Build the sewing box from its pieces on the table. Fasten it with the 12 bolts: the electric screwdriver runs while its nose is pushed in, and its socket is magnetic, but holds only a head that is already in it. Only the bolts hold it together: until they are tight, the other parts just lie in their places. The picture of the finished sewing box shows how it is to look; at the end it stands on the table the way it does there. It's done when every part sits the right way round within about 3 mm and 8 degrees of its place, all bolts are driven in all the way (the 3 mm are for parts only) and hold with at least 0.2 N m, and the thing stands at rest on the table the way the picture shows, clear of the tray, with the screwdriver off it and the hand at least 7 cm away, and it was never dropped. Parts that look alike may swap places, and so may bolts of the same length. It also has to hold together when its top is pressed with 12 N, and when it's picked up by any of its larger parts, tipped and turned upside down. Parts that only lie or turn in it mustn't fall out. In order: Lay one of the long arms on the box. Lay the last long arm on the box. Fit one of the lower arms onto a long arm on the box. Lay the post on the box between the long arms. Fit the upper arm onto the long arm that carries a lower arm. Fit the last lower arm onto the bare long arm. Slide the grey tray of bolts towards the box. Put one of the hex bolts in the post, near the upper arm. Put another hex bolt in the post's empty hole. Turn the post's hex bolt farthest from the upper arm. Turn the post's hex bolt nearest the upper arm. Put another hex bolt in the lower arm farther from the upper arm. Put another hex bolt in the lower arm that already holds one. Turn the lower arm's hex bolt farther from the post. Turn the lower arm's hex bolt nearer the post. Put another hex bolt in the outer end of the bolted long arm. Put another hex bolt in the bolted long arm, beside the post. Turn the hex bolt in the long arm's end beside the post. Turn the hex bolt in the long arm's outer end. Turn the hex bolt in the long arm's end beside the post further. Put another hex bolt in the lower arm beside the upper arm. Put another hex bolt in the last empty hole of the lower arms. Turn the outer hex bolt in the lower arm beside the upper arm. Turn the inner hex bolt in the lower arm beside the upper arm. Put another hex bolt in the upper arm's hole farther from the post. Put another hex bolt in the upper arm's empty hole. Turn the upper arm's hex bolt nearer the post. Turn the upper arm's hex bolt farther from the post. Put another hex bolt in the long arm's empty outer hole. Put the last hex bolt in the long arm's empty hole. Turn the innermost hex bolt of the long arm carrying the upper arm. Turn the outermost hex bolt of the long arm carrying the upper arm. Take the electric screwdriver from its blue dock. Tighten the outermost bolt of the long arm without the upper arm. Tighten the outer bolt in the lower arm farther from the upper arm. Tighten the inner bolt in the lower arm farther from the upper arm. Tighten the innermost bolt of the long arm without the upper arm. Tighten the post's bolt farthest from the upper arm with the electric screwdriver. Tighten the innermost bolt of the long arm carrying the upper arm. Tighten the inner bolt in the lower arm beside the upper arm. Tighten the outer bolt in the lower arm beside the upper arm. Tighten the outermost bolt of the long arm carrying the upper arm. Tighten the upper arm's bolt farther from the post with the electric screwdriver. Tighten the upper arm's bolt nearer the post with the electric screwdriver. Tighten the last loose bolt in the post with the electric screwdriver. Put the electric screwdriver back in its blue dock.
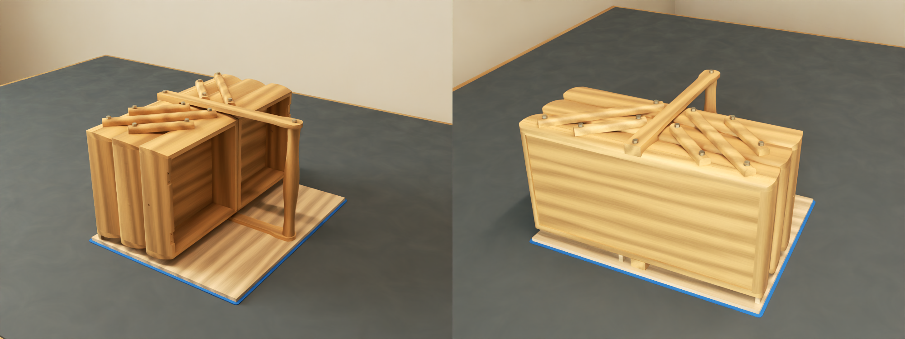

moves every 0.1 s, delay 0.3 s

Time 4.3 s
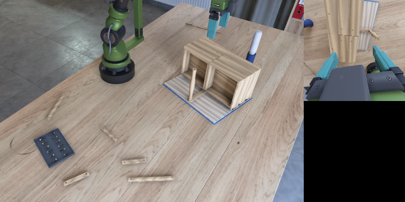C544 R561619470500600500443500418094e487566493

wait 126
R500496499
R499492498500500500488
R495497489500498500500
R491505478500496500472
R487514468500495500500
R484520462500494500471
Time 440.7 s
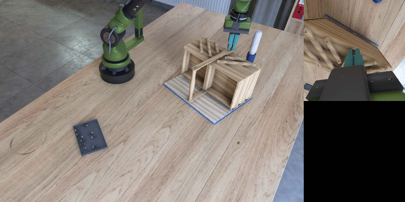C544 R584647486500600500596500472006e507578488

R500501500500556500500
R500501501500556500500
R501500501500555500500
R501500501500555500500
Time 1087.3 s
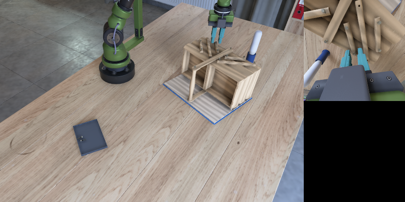C544 R570647499500600500400500502020e495570503

R500500499500447500500
R500500500500447500500
R500500500500447500500
R501500500500447500500
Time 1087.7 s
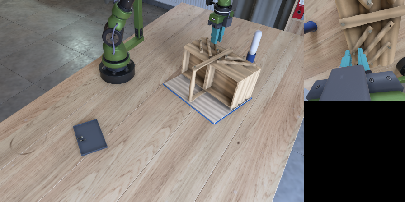C544 R570647499499600500428500431020e495570501

R501500500500448500500
R500500500500448500500
R500500500499447500500
R500500500499447500500
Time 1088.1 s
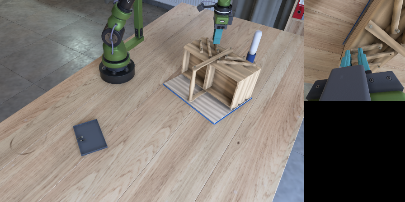C544 R570647499500600500498500400020e495570498

R500500500500447500500
R500500500500448500500
R500500500500448500500
R500500500500447500500
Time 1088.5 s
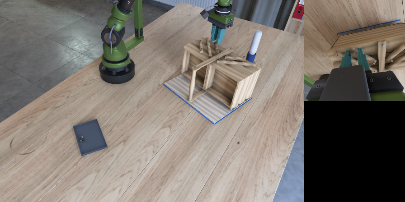C544 R571647499500600499568500427020e495570495

R500500500500447500500
R499500500500447500500
R499500500500448500500
R500500500499463500500
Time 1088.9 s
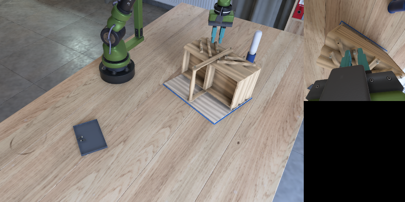C544 R570647499500600500600500496020e495570492

R500500500499484500500
hold
R500500500
hold
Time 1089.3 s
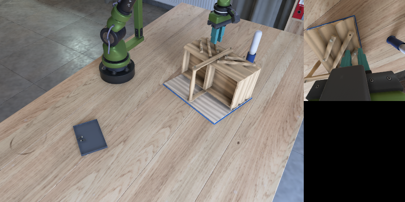C544 R570647499500600500579500561020e495570490

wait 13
R500500500500500500480
hold
R501501500
hold
hold
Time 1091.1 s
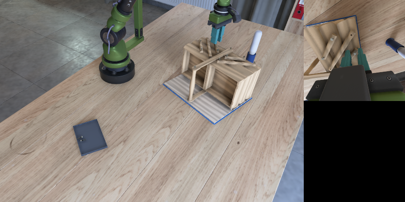C544 R570647499500600499578500563020e495570490

hold
R500501499500506500500
R500502499500527500500
R500502499500546500500
R500502499500554500500
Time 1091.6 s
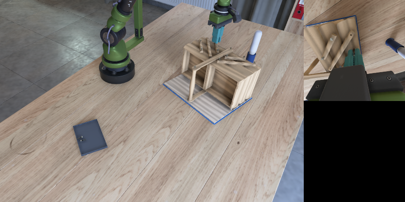C544 R570647499500600500578500563006e495571490

R500502499500555500500
R500502499500556500500
R500502499500556500500
R500502499500556500500
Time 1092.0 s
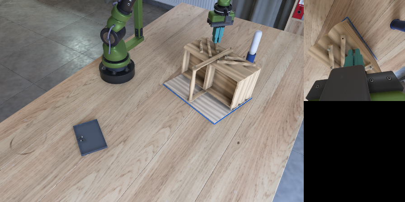C544 R570647499500600500599500512006e495570492

R500502499499556500500
R500501499500556500500
R500501499500556500500
R500501499500555500500
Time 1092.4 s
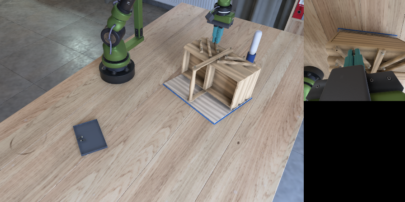C544 R570647499500600500577500436006e495570495

R499500499500555500500
R499500499500555500500
R500499499500556500500
R500499499500556501500
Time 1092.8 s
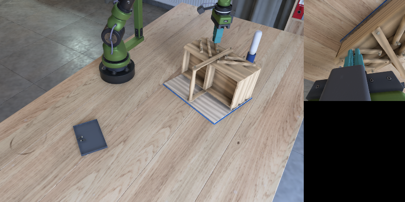C544 R571647499500600500506500400006e495570497

R500499499500555500500
R500499500500555500500
R500499500500548500500
R500499499500528500500
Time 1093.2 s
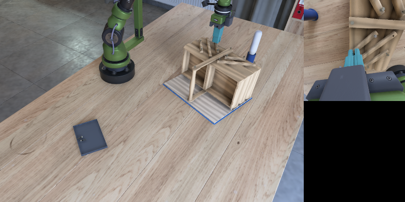C544 R570647499500600500431500427005e495570500

hold
hold
R500499499499500500500
hold
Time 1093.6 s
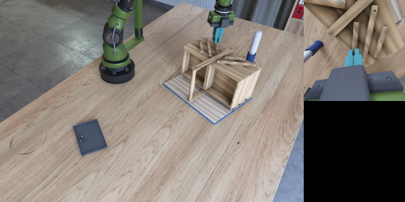C544 R570647499499600501401500483004e495570502

hold
hold
hold
hold
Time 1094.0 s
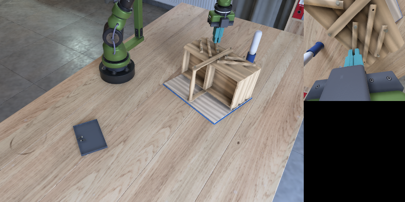C544 R570647499500600501401500485004e495570502

R500499499500500500515
hold
hold
R500499500499499500500
R500500501
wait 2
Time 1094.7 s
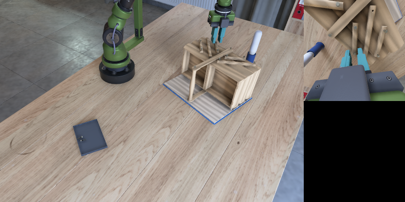C544 R570646498500600501401500485019e495570502

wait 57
R500497500
R500493500
R499486496501501500500
R498482489502502500507
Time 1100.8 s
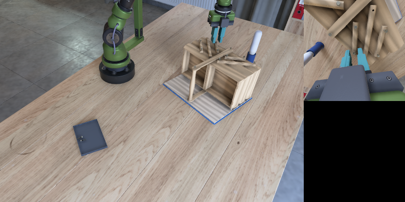C544 R570646499499600500401499484019e495570502

R496485475503505500500
R494493461505508500514
R492498454506509500500
R490499453507510501500
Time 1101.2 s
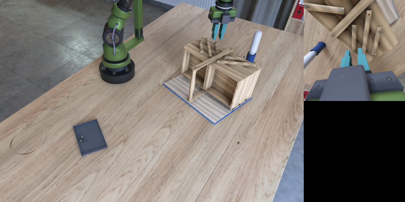C544 R570640496499600502401500486020e494569501

R489500453507510501500
R487501454506510500500
R485502455506510499500
R483502456507510499500
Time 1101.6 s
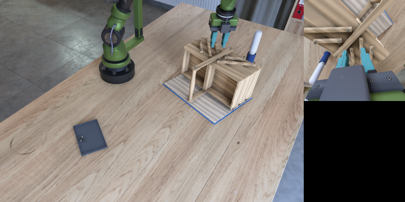C544 R566639476500599512400500500033e493569495

R481503457507510499500
R480504458506510499500
R477506458506510499500
R474508460506510499500
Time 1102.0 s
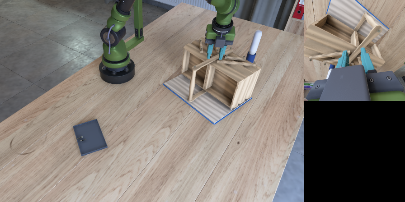C544 R559640457503598521401500515033e493570488

R472511462506509498500
R471513464506509498500
R469514465506509498500
R468515466505510498500
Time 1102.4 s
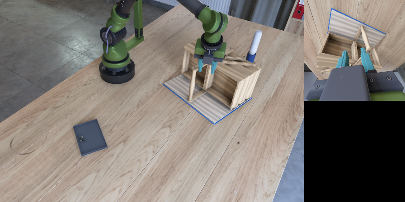C544 R549643439509595529404500530033e492572479

R467515468505510498500
R466514470506509497500
R464514472506509497500
R463514473505510497500
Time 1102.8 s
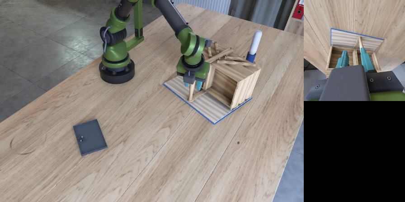C544 R536649425517592535410500543033e490574471

R462514474505510497500
R461514476505510497500
R459514479505509496500
R458514481505509496500
